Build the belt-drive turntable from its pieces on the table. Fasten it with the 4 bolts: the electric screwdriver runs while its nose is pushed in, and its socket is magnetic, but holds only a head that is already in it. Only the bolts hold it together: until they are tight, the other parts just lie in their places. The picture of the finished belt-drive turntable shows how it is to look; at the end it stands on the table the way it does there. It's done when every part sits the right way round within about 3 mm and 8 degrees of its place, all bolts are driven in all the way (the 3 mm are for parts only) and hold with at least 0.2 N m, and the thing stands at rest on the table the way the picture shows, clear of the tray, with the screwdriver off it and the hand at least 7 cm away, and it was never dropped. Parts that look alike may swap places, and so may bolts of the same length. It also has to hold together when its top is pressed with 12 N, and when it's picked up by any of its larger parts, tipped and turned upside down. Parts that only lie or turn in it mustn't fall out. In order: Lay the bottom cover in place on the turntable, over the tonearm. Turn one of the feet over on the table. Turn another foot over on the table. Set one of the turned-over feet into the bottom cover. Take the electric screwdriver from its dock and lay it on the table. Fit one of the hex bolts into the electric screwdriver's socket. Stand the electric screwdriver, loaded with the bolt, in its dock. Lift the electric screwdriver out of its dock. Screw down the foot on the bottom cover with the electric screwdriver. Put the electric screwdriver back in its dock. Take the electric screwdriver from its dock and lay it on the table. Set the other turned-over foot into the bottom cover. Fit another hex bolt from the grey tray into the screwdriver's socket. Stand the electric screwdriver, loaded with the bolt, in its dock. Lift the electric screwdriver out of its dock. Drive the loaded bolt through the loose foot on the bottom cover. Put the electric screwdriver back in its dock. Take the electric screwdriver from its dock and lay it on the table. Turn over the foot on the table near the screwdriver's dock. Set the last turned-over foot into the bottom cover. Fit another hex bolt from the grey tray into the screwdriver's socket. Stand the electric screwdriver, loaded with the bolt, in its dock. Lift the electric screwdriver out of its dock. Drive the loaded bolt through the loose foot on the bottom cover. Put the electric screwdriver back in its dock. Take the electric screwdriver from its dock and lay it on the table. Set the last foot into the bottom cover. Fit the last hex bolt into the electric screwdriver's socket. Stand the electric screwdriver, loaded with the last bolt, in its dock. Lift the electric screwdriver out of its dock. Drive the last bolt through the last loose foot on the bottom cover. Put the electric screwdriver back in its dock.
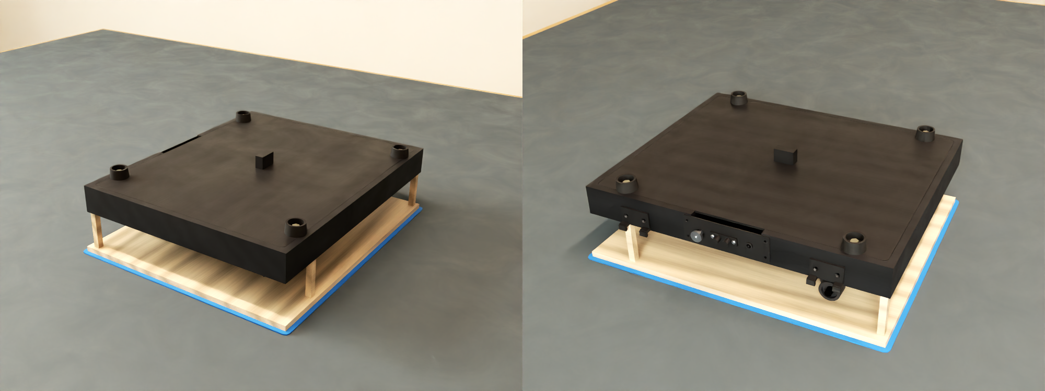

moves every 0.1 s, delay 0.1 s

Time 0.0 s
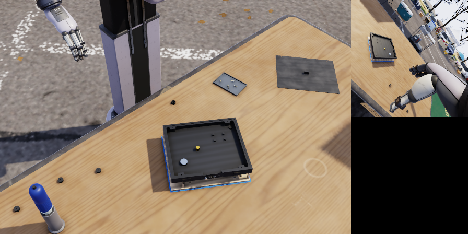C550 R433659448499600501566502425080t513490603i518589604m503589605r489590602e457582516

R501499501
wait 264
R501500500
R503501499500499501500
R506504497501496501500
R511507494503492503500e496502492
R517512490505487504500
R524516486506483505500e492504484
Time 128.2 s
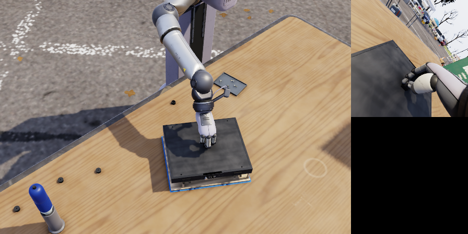C550 R530734420500600497513497401000t513545599i519541603m505544602r492536547e495680513

R498504502t500493503i501502502m501501502r500500501
Rr500499502
Ri500502500r500499503
Rt500494503i500501500m500500501
Rm500499500
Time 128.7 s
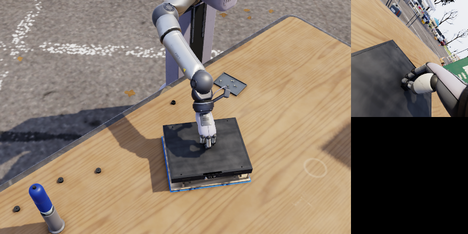C550 R530734420500600497513497401000t513545600i519543604m505546604r492535550e495680513

hold
Rr500500501
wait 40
Ri500499500
hold
hold
hold
hold
hold
hold
hold
hold
hold
hold
hold
hold
hold
hold
hold
hold
hold
hold
hold
hold
hold
hold
hold
hold
hold
hold
hold
hold
hold
hold
hold
hold
hold
R498503502t500491503i500503500m500501500r500499501
R498502502t499484504i501509501m500506501r500499503
R498501502t499478505i501513501m500510501r500499504
Rt499476505i501512501m500509501
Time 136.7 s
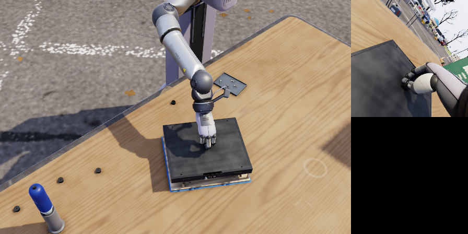C550 R530734420500600497513497401000t514544599i520547605m505549604r492534553e495680513

Rt498473506i499506501r500500502
Rt498471506i499503500
Rt497472505
Rt499490501
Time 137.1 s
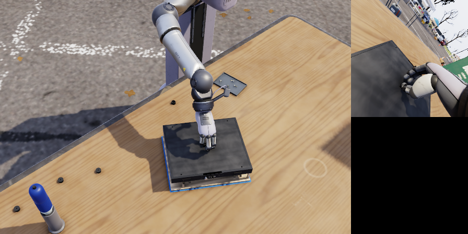C550 R529734421500600497513497401024t513519605i520556605m506556605r492534555e495680513

Rt500504500
Rt500509499
hold
hold
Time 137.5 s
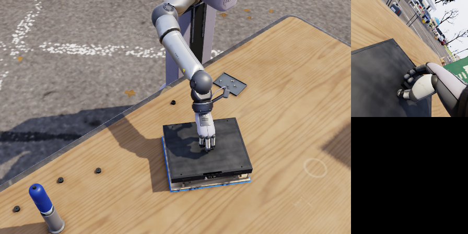C550 R529734421500600497513497401025t512519605i520557605m506556605r492534555e495680513

R500498501t500501500i500501500m500501500
R500492501
R499483502m500502500
R494471504501500500500t500499500m500501500
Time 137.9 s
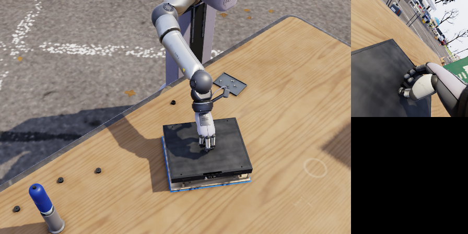C550 R529733421500600497513498401024t512521604i520558605m506558605r492534555e495680513

R487461507
R477453513502500501500
R470448517503500501500
R467450519503500501500
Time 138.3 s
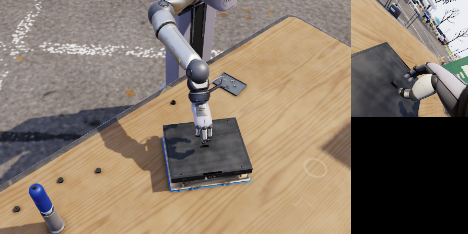C550 R524720423499600499513499401025t512520604i520558605m506558605r492534555e490678516

R468455519503500501500
R474465516
R481475512502500501500
R489485507
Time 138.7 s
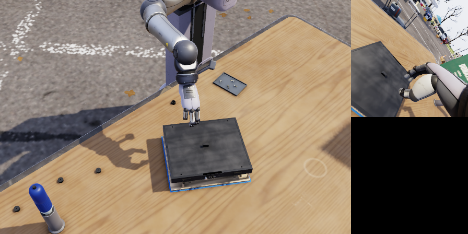C550 R515708428499600501513501401025t512520604i520558605m506558605r492534555e484678520

R495492504
hold
hold
hold
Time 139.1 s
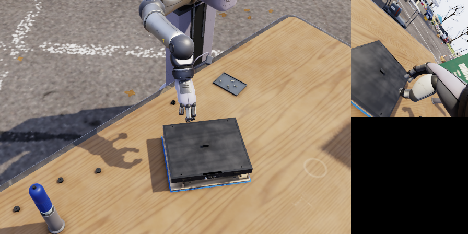C550 R513706429498600502513502401025t512520604i520558605m506558605r492534555e484678520

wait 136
Rt500499501i500503501m500499499
Rt500491502i499512502m499490493
Rt501480501i497522501m499482479
Rt501474498i496525498m500481465
Rt501478497i495519497m501490467
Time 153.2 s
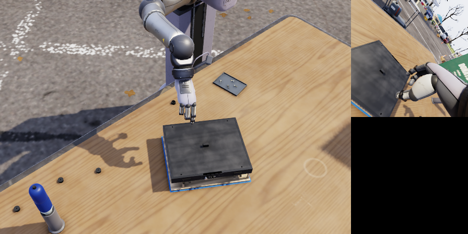C550 R513706429498600502513502401044t513502606i517579607m505539583r492534555e484678520

Ri496510497m501497480
hold
hold
Rm500500499
hold
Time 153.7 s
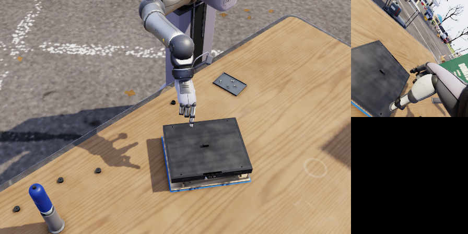C550 R513706429498600502513502401060t513489603i513587605m505537563r492534555e484678520

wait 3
B498497500
B495490500
B490481500
B486472500
B481465500
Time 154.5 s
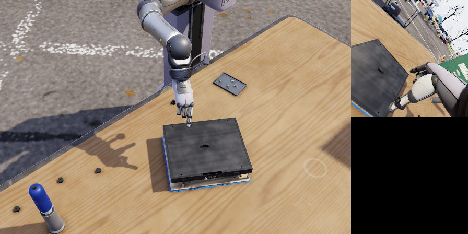C550 R508706427498600502513502401060t513489603i513587605m505537563r492534555e477678518

B478458500
B475452500
B472447500
B469442500
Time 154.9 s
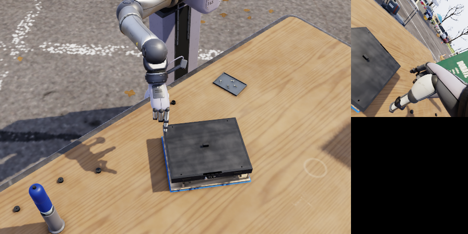C550 R489706423498600502513502401060t513489603i513587605m505537563r492534555e456678513

B468438500
B467436500
B466435500
B465434500
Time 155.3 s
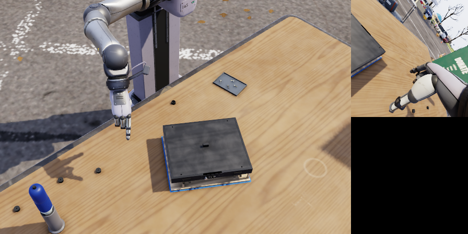C550 R461707416498600502513502401060t513489603i513587605m505537563r492534555e427678506

B465435500
B467437499
B469440499
B471444500
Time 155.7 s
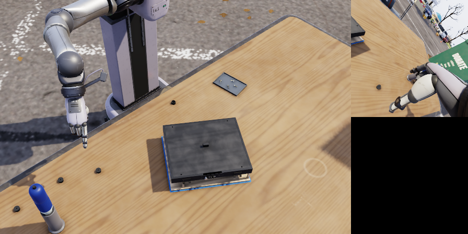C550 R431706409498600502512502401060t513489603i513587605m505537563r492534555e399678499

B473449500
B476455500
B479462500
B483469500
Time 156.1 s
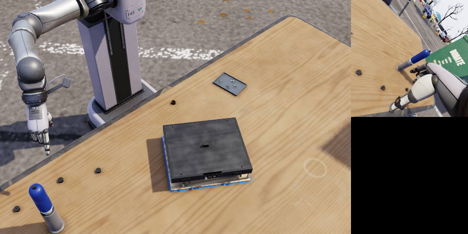C550 R409706403499600502513502401060t513489603i513587605m505537563r492534555e378678494

B488476500
B493485500
B497493500
hold
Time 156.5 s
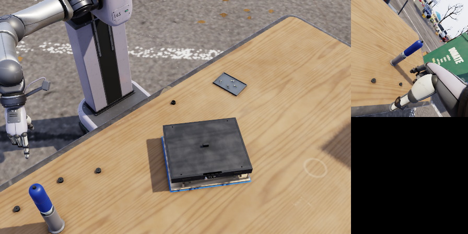C550 R399707401499600502513502401060t513489603i513587605m505537563r492534555e370678492

hold
hold
hold
hold
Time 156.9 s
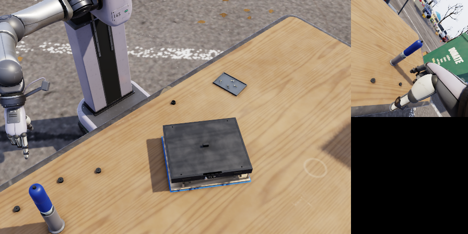C550 R400706401498600502513502401060t513489603i513587605m505537563r492534555e370678492

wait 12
R501502501t499507502i499493500
R502507500500501500500t500511499i500488493
R504516498500501499500t500511496i500488491
R506525496501502498500t500511489i500490487
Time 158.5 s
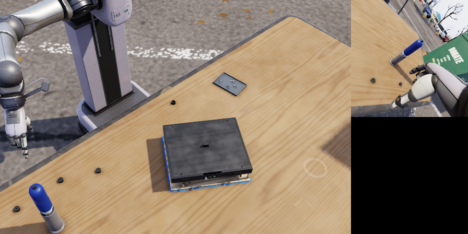C550 R400708401498600502512502401046t513498604i513576602m505537563r492534555e370679492

R508536495501503497500t500510487i500490492
R510545494502504497500t501511491i501490496
R512553494502505496500t501511495i501492499
R512557494502505496500t501509499
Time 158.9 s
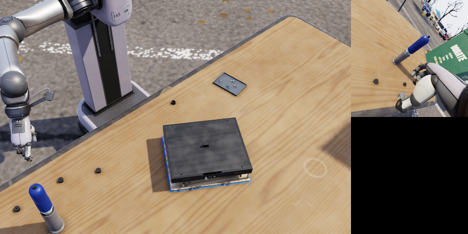C550 R402718399501600504509504400026t514511592i513564592m505537563r492534555e372680491

R512556495501505496500t500503499i501494498m500500499
R510550495501504496500t500509497i502487495m500500497r500500498
R509541496501504497500t501517494i504481491
R507530497t502519493i503484492m500500497r500500497
